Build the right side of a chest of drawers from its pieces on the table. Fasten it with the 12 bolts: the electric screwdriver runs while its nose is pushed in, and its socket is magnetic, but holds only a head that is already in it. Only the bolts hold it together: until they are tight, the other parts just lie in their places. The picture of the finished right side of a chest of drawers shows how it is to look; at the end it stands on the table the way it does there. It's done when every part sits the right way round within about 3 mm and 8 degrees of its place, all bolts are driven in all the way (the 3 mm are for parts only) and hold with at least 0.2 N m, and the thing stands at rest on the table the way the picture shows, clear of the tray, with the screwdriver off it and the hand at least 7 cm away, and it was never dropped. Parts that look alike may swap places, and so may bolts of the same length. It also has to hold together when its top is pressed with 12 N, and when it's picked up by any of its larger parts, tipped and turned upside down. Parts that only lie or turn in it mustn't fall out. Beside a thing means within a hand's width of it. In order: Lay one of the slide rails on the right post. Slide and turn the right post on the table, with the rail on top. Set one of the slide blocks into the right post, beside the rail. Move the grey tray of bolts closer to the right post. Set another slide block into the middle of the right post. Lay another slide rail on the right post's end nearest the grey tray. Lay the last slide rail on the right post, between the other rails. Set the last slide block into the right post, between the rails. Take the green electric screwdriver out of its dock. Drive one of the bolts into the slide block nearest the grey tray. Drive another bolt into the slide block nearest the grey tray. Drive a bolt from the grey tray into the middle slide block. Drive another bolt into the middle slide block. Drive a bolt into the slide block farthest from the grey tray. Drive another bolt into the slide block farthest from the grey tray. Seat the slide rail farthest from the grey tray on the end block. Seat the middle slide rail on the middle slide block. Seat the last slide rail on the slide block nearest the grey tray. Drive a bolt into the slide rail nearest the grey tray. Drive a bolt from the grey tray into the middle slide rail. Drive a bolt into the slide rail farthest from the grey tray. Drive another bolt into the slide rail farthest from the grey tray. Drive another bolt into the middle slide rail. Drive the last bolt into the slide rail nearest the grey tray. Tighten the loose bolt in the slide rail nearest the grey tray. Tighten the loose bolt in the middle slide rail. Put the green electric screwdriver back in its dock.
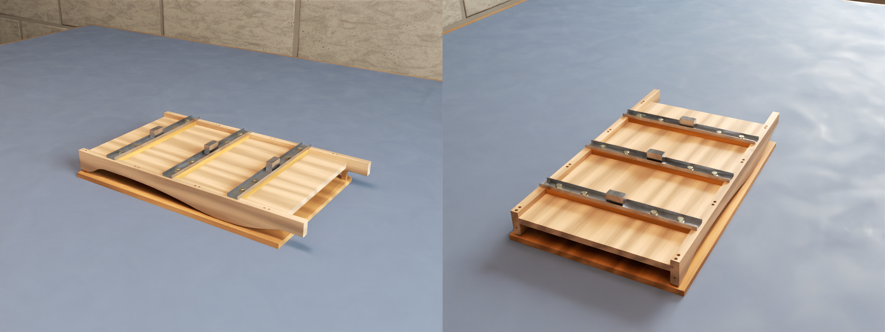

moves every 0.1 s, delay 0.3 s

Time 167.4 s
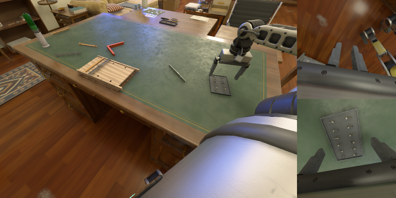C551 R594603372500600500403500522109e610536302 L401556266501600500598499481025e381521200 E466550

R500500500
hold
hold
hold
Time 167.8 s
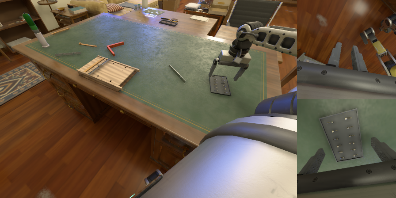C550 R594604372500600500403500523109e610536303 L401556266501600500598499481025e381521200 E466550

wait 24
R501503500
R502507501
R503514502
R504519503e496493507
R503519501
R501515500
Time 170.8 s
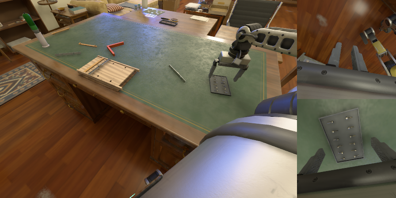C550 R595606372500600500403500523109e610535303 L401556266501600500598499481025e381521200 E466550

R501512500
R500509500
R500506500
R500503501
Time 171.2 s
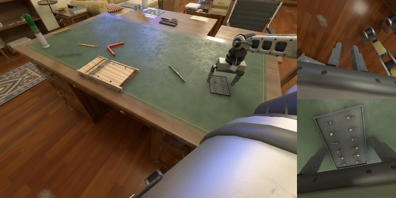C550 R596614372500600500403500523109e608534306 L401556266501600500598499481025e381521200 E466550

hold
R500501500
R500500500500500500460
R500500500500500500460
